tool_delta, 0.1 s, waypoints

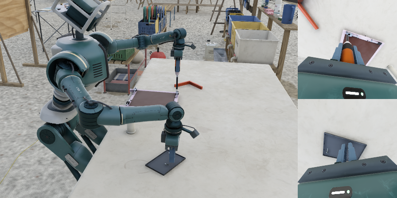R 98 699 987, 0 100 0, -19 0 -98, 8. L 174 555 1680, 0 100 0, -11 0 -99, 30. Base. Camera 738, 0 41 91, 100 -1 0

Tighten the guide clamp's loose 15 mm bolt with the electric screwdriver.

R500499500500500500501 L504507490500500499470 B500499500
